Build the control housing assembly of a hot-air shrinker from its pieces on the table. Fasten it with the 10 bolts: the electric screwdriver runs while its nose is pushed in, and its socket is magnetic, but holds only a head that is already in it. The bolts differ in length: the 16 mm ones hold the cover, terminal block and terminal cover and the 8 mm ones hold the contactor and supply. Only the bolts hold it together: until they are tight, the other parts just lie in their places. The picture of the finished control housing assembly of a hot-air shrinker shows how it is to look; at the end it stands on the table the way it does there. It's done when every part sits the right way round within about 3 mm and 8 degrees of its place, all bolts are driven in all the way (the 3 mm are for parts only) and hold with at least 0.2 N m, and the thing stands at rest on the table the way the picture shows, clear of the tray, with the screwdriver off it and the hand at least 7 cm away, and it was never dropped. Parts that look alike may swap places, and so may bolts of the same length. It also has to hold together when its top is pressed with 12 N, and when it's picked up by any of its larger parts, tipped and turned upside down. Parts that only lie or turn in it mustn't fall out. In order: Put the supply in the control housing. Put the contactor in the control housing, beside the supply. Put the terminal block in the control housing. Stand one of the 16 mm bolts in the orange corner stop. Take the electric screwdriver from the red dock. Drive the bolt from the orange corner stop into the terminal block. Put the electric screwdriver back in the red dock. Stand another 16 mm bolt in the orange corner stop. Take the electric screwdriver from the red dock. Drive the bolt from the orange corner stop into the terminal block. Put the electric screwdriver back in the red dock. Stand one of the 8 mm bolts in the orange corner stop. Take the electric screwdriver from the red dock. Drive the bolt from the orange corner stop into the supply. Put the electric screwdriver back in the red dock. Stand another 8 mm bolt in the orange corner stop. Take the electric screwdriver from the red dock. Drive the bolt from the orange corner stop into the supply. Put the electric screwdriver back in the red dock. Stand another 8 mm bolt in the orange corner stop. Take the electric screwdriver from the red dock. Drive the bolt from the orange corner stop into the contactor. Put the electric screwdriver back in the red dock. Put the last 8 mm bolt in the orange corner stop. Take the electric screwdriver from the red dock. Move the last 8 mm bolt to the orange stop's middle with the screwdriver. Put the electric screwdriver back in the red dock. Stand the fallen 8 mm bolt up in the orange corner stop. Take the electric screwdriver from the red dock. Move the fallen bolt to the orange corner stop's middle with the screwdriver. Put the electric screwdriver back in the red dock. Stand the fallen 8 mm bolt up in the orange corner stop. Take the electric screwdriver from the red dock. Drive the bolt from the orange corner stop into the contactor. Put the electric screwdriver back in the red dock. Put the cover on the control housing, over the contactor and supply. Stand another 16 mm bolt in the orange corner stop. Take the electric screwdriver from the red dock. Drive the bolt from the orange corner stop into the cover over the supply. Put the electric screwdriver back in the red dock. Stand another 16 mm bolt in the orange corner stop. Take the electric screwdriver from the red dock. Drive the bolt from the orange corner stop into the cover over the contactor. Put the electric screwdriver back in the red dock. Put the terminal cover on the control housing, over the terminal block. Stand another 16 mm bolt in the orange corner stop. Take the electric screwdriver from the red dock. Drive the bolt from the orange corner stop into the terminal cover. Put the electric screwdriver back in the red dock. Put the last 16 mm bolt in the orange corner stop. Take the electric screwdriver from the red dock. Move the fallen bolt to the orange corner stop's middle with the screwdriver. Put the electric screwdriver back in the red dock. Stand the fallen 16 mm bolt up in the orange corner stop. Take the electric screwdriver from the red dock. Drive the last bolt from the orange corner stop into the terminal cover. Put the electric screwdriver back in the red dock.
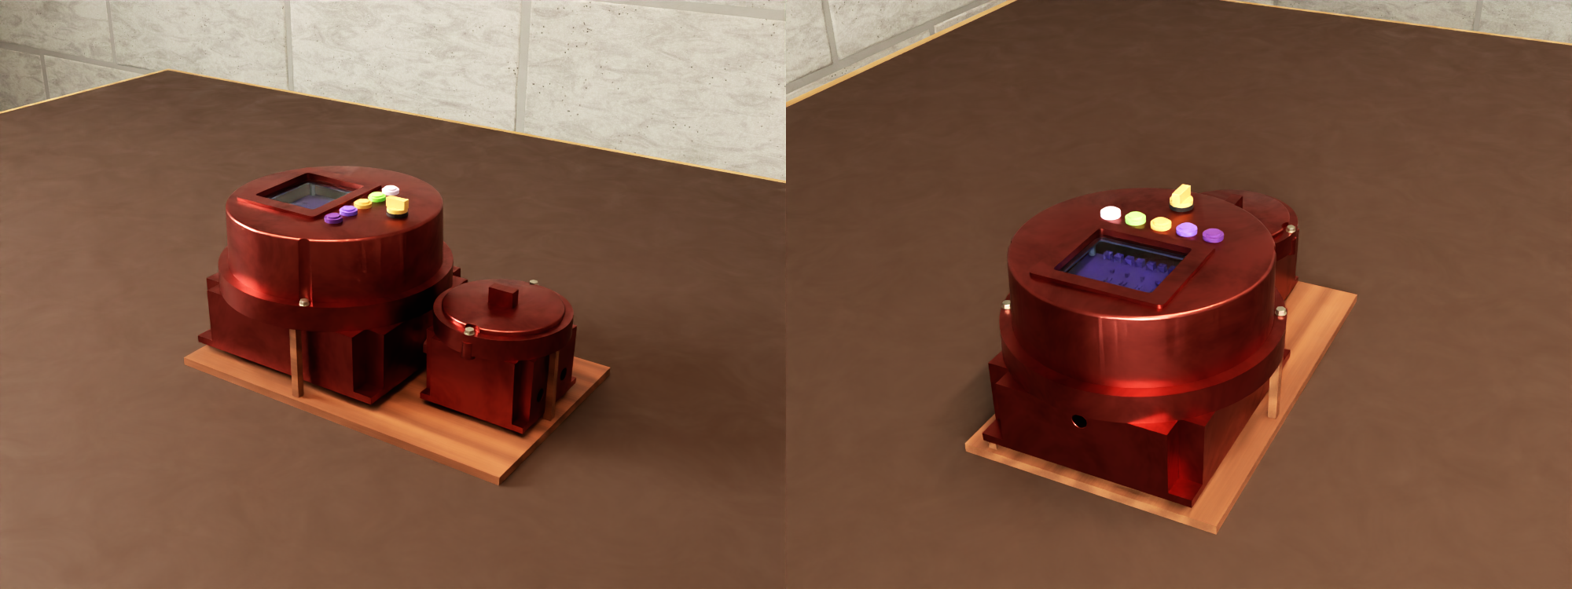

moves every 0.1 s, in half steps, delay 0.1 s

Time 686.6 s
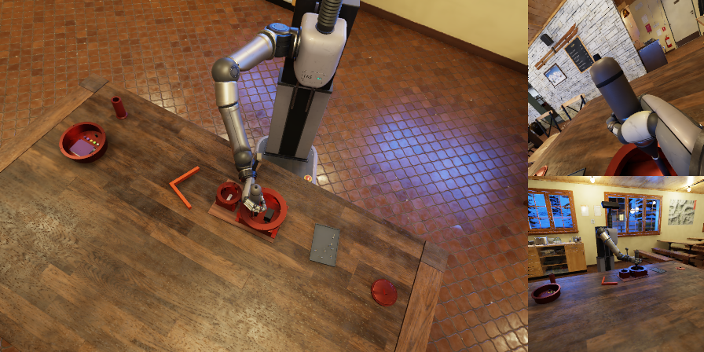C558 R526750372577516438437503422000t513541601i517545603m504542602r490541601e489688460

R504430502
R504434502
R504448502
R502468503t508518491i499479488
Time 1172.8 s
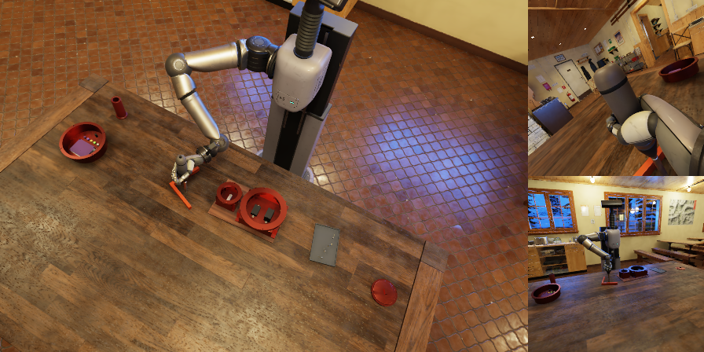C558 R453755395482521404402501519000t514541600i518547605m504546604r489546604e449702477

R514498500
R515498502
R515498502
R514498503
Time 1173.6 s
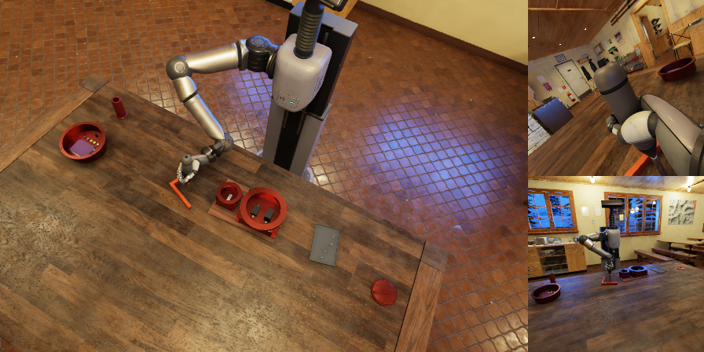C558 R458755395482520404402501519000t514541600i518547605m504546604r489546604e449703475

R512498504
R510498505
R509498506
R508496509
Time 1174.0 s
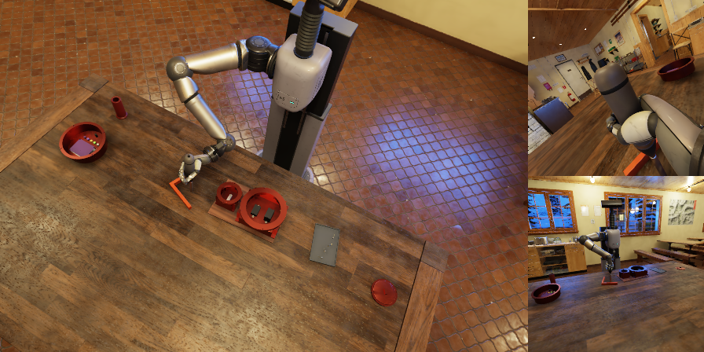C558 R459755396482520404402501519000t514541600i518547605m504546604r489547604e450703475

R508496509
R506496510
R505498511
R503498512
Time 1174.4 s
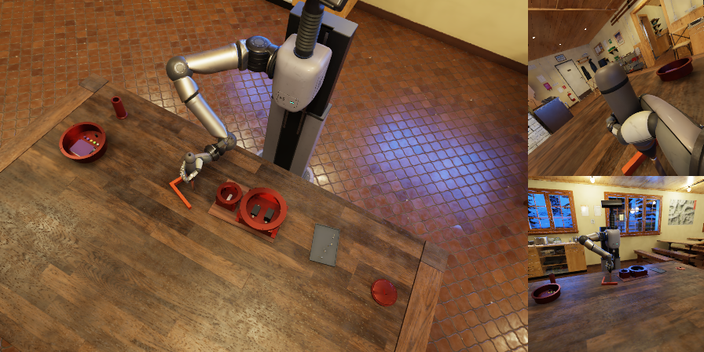C558 R460755398482520404402501519000t514541600i518547605m504546604r489546604e449703475

R501498513
R501498513
R503498512
R504498510
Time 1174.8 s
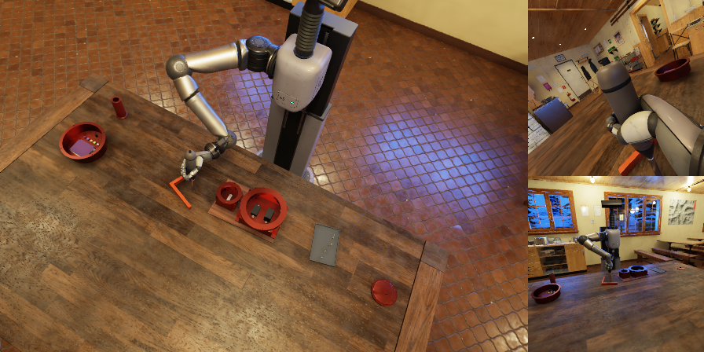C558 R460755400482520404402501519000t515541600i518547605m504546604r489546604e449703476

hold
hold
hold
hold
hold
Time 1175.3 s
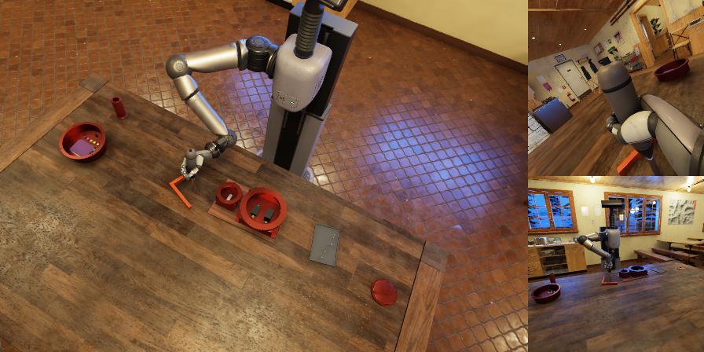C558 R460755401482520404402502519000t515541600i518547605m504546604r489546604e449703477

hold
hold
hold
R503492501
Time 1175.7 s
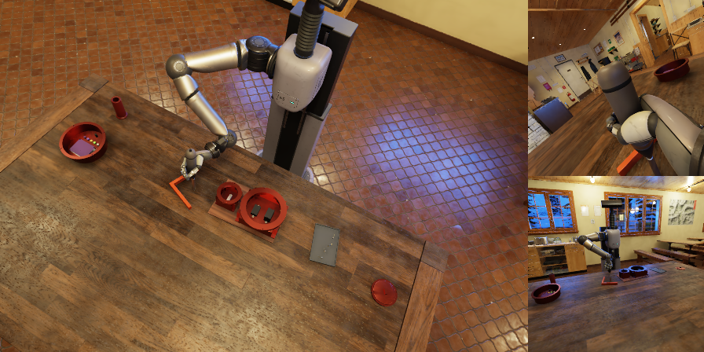C558 R460755401482520404402502519000t515541600i518547605m504546604r489546604e449703477

R503488501
R500480500t502508497
R500474500
R497468499
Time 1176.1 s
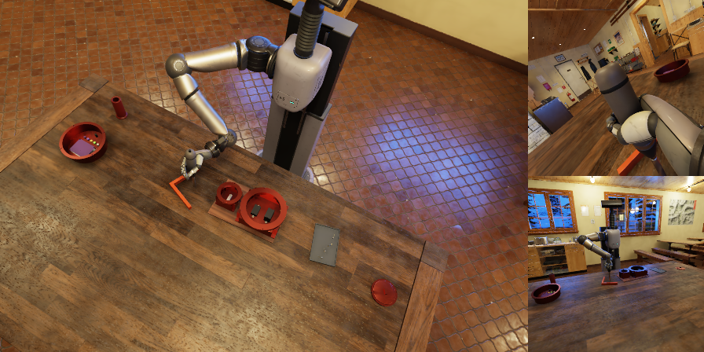C558 R460753401482521404402501519000t514541600i518547605m504546604r489546604e448702478

R497464499
R496464500
R497466499
R500476500
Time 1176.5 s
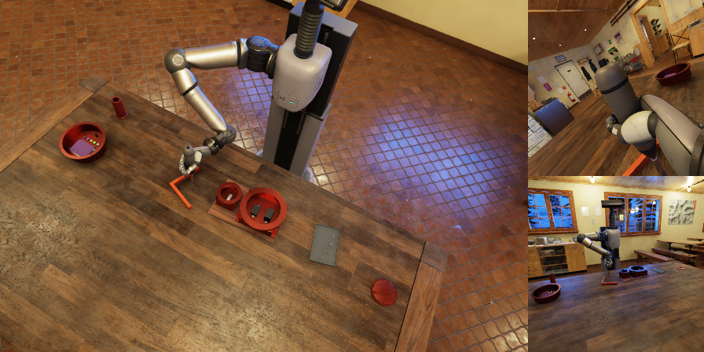C558 R459748401482521404402502519000t514541601i518547605m504546604r489546604e448699480

hold
R503494501
hold
hold
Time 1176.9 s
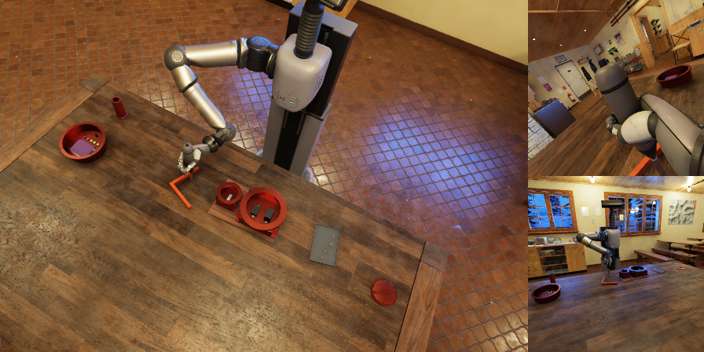C558 R459745400482520404402501519000t514541601i518547605m504546604r489546604e447698481

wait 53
R501496502
R492494505500504500500
R481490512500510500500
R462486521502518499500
R446480534502524499500
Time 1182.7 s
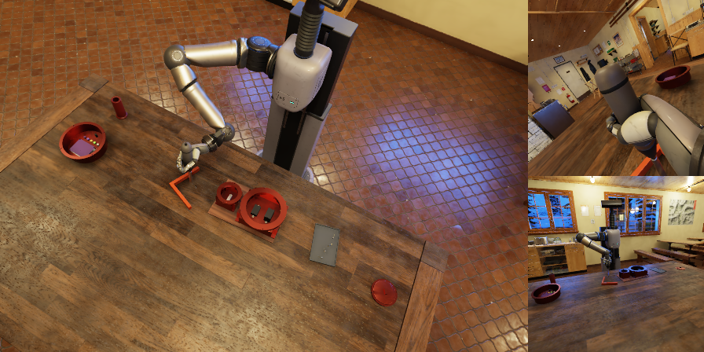C558 R457745401480520404402502521000t514541601i518547605m504546604r489546604e447698482

R431478548502530499500
R419476560502534499500
R416478569501538502500e493504568
R414482574501538502500
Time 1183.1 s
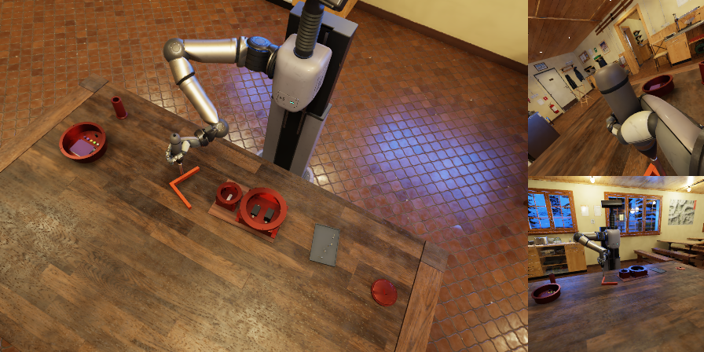C558 R445742409464521409407502537000t514541601i518547605m504546604r489546604e446696491

R417486579502538499500
R417486582502536499500
R421486585502536499500
R424486587500536500500
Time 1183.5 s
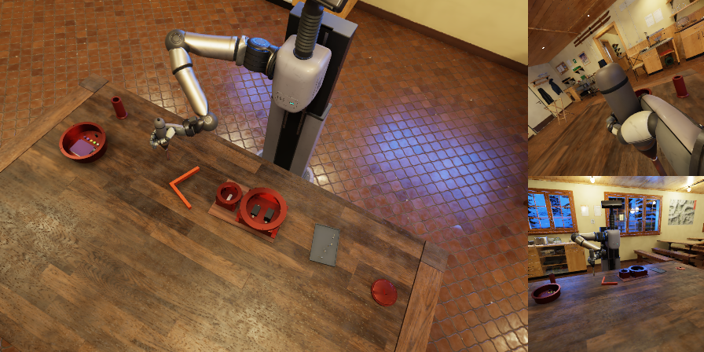C558 R429739424444521420418502557000t514541601i518547605m504546604r489546604e446698504

R428484589500536500500
R429482591500536500500
R429478591502536499500
R428476589502536499500e519514561
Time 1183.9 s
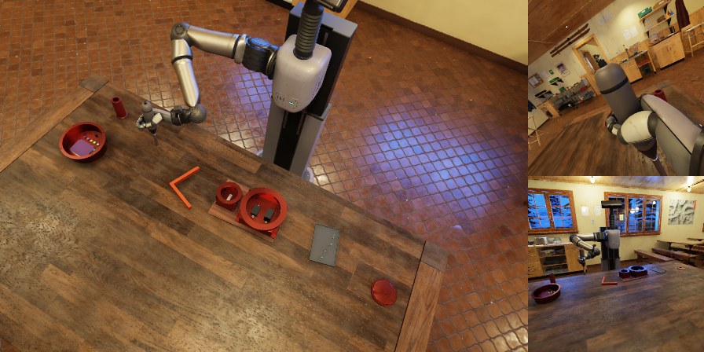C558 R414737440428521434433502574000t514541601i518547605m504546604r489546604e448700517

R427474588502536499500
R429476586500536500500
R430480588500536500500
R428482589502536499500
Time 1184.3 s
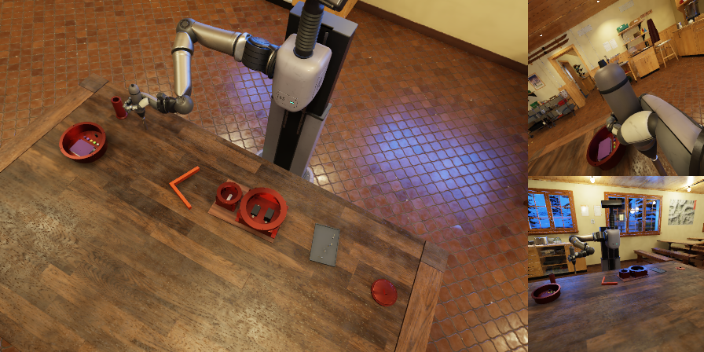C558 R401733457415522451451503587000t514541601i518547605m504546604r489546604e452703527

R426480589502534499500
R426480589502534499500e510504520
R427480588500534500500
R431480585500536500500
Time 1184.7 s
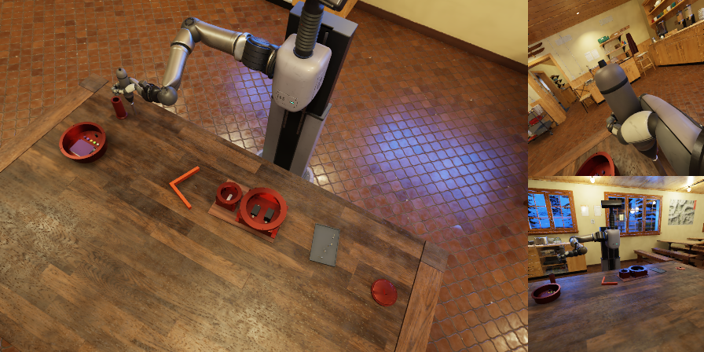C558 R387730474407522471470502595000t514541601i518547605m504546604r489546604e455706533

R435478578500534500500
R444478570502530499500
R457480552502522499500
R471484537502516499500
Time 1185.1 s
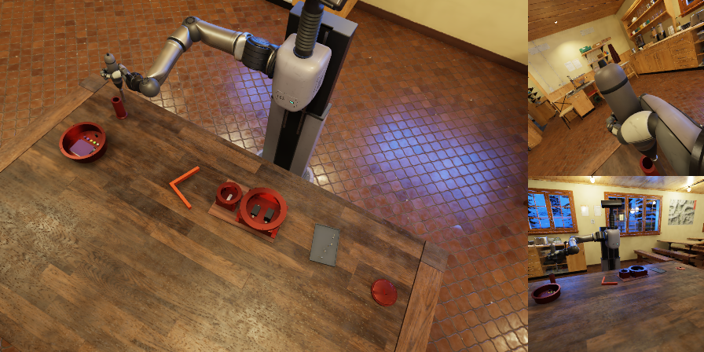C558 R375727490403522490491502600000t514541601i518547605m504546604r489546604e455705533

R485490521
R495492508500504500500
hold
hold
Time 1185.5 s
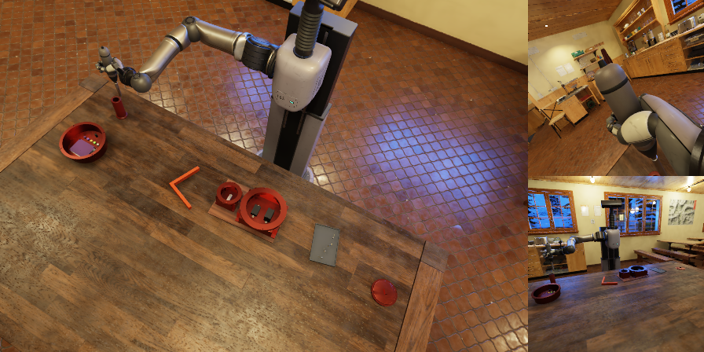C558 R371726495403522497498502600000t514541601i518547605m504546604r489546604e455705532

hold
hold
hold
R504498500499500498500
hold
hold
R502496499
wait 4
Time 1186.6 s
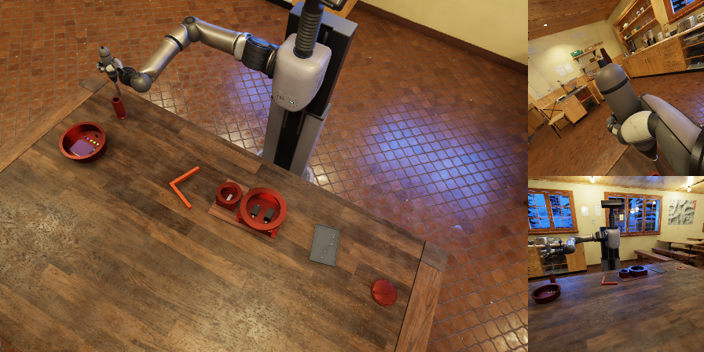C558 R371726495403522497498503600000t514541601i518547605m504546604r489546604e454705532

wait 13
R499498498
R490504499
R482512497
R475518497500500500500
R475524497
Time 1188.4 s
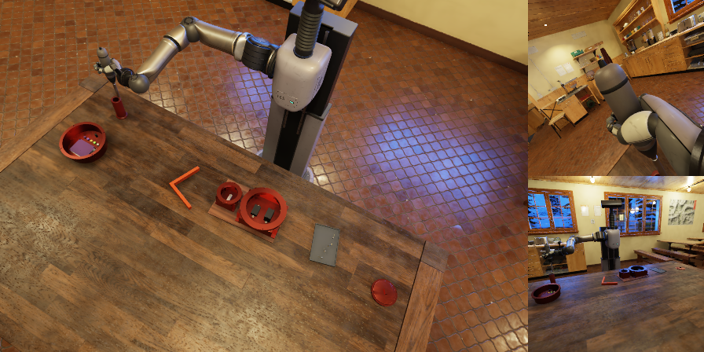C558 R368728495403522497498502600000t514541601i518547605m504546604r489546604e454704531

R485526498
R494530499
R500536500
R502542499
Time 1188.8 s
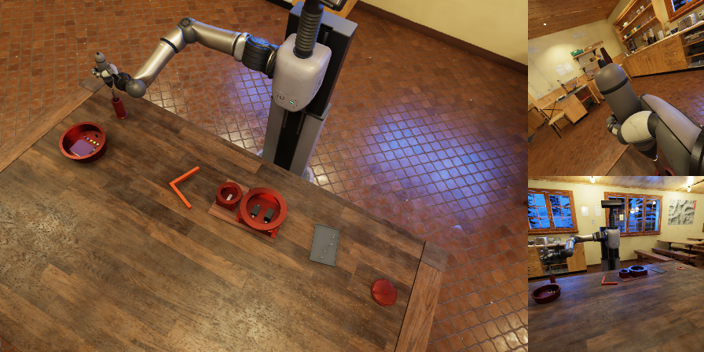C558 R365733495402522497498503600000t514541601i518547605m504546604r489546604e452703527

R503546501
R504548500
R503548501
R503546501
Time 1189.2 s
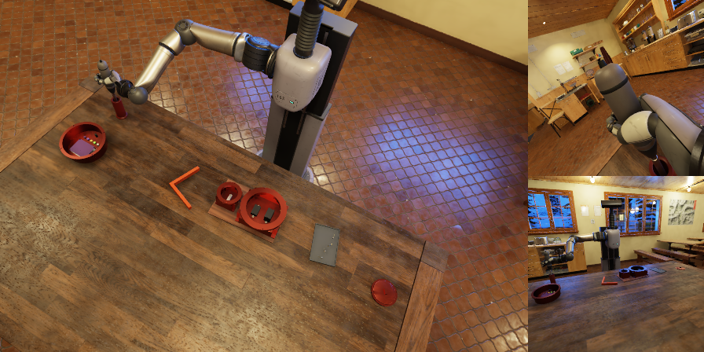C558 R365742495402522497498502600000t514541601i518547605m504546604r489546604e450702524

R503540501
R503530501
hold
R504504500502500499500
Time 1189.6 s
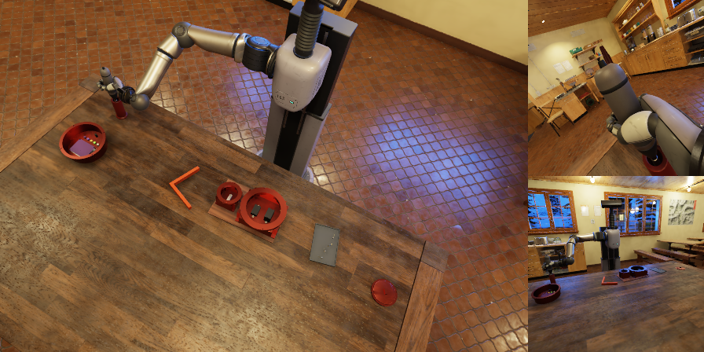C558 R364750495402522497498503600000t514541601i518547605m504546604r489546604e449702519

hold
hold
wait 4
R502498499
R502502499
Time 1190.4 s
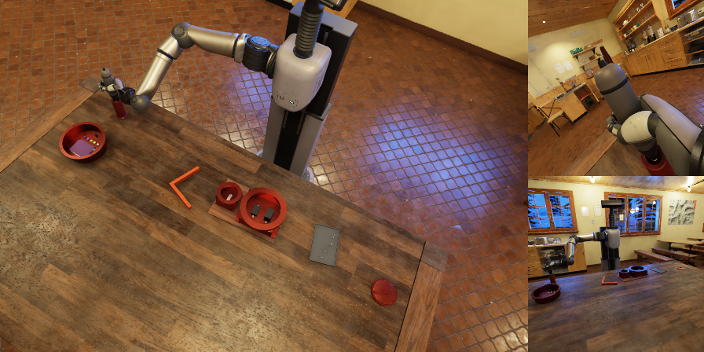C558 R365750495402522497498502600000t514541601i518547605m504546604r489546604e448702518

R502506499
R503508501
R503510501
R503510501
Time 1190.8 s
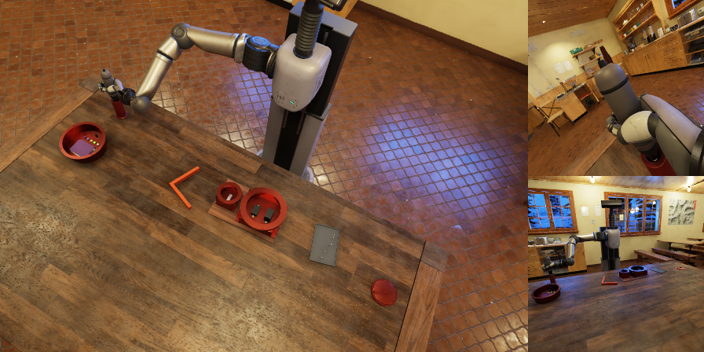C558 R364751495402522497498502600000t514541601i518547605m504546604r489546604e448702517

R504510500
R504510500
R504510500
R503510501
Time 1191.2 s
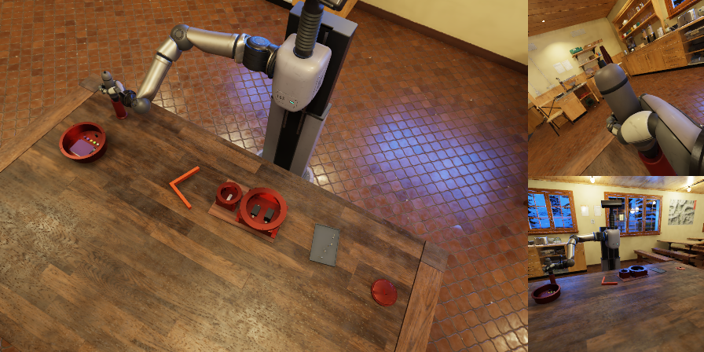C558 R365754495402522497498502600000t514541601i518547605m504546604r489546604e448702515

R503496501
hold
hold
hold
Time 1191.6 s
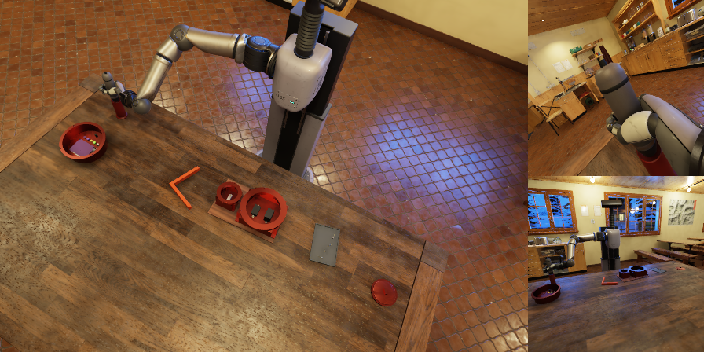C558 R365754495403522497498502600000t514541601i518547605m504546604r489546604e448702515

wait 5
Rt502507497i499493497
Rt501503499i500497499
Rt500499500i500501500m500501500r500501500
Rt500498500i500502500m500502500r500502500
